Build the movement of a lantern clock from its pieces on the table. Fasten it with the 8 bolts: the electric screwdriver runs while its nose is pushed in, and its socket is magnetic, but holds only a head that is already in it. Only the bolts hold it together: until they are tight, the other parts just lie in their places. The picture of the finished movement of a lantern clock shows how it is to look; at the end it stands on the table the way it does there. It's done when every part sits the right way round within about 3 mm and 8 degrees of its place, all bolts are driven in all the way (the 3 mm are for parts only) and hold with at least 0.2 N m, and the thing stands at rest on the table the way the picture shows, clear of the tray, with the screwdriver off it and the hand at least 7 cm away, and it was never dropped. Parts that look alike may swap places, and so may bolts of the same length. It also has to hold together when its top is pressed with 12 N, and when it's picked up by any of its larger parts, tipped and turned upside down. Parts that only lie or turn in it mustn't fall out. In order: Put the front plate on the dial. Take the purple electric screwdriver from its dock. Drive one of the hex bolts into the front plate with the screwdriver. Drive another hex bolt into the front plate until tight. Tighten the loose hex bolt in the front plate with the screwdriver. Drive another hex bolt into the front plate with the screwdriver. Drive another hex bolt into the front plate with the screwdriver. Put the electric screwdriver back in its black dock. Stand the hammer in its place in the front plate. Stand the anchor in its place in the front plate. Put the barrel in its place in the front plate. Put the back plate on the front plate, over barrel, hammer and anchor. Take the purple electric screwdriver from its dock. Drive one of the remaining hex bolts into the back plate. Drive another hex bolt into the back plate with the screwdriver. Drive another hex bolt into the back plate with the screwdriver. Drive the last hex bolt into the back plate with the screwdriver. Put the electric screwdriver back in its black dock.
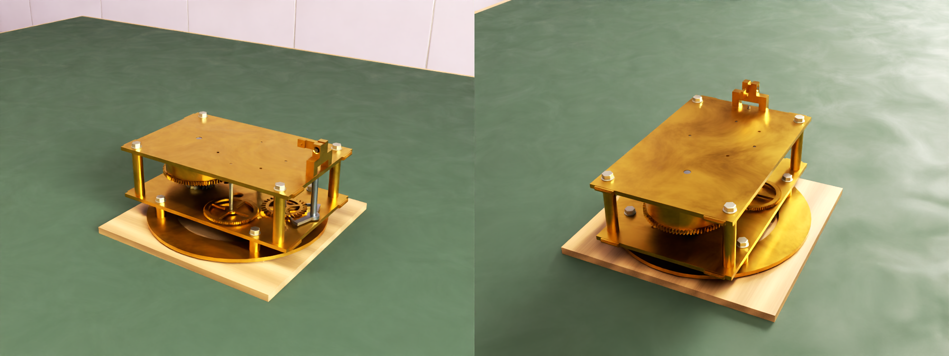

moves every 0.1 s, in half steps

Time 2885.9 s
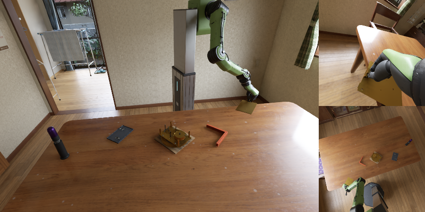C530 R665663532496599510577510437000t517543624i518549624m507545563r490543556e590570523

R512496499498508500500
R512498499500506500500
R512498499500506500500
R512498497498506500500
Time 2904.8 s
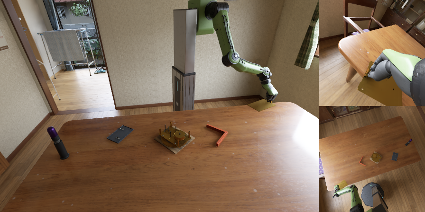C530 R699663528503599511537509408000t517544623i518549624m507545563r490543556e620582539

R510498506502502500500
R514496505
R514496505
R514496505
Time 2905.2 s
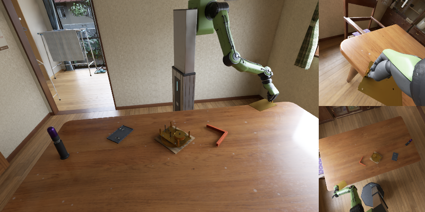C530 R702663528503599511536509407000t517544623i518549624m507545563r490543556e622583541

R512498505
R509498504
R509498504501500498500
R512496505t502507497
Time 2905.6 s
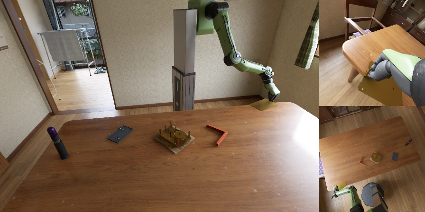C530 R704663529504599512536510407000t517544623i518549624m507545563r490543556e624583542

R512498505502502500500
R511498503i500492497
R511500501
R513498501
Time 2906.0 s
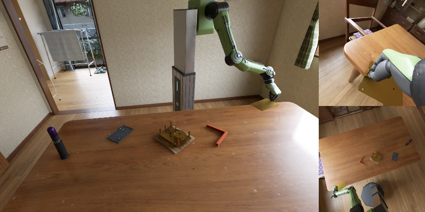C530 R706663529503599513536511407000t516544623i517549624m507545563r490543556e626583543

R511498503501502498500i501493497
R511498503
R513498503
R513498501500502500500
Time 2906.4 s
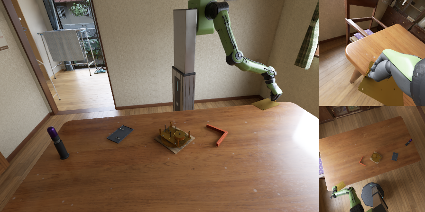C530 R709663530505599514535511407000t516544623i517549624m507545563r490543556e628583544

R513498501502502500500
R511498501t502507498
R513496501
R513496501501502498500
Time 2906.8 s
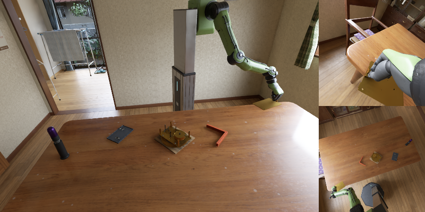C530 R711663530505599514534512407000t516544623i517549624m507545563r490543556e631582545

R513498501
R511498503
R513498503501500498500
R511498501
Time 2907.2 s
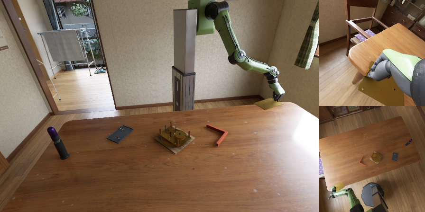C530 R714663530507599515533512407000t516544623i517549624m507545563r490543556e633582547

R511498501501502498500
R513498503
R513498503
R511498503502502500500
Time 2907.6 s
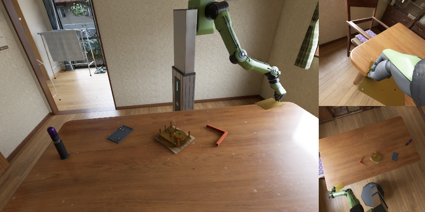C530 R716663531508598516533513406000t516544623i517549624m507545563r490543556e636582548

R511498503501502498500
R513498503
R511498503501500498500
R512498505
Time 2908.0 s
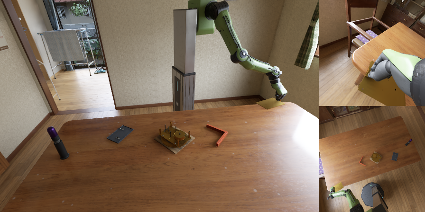C530 R719663531509598517532513406000t516544623i517549624m507545563r490543556e638581549

R511498503501502498500
R513498503501502498500
R509498504
R507496504501500498500
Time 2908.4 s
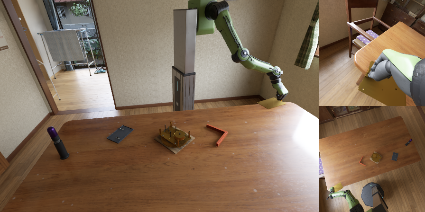C530 R721663532510598518532514406000t516544623i517549624m507545563r490543556e640580550

R505496503
hold
hold
hold
hold
R500498500
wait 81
Rt501507497
hold
hold
hold
hold
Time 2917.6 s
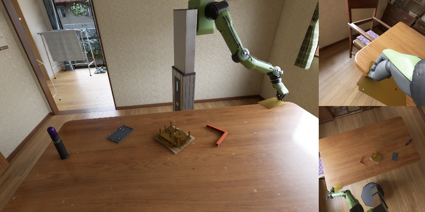C530 R722663532511598518532514406000t516545623i517548624m507545563r490543556e640580550

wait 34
Ri501493497
hold
hold
hold
hold
hold
hold
hold
R500500500
R500504500e502508501
R500508502e500514500
R499512502e500518500
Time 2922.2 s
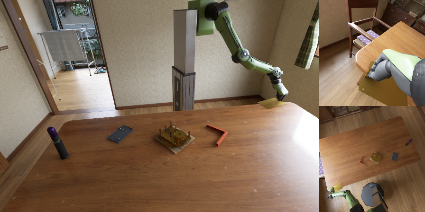C530 R722664532511598518532514406000t516545623i517548624m507545563r490543556e641581550

R498510500e500514500
R498506500
R498502500
hold
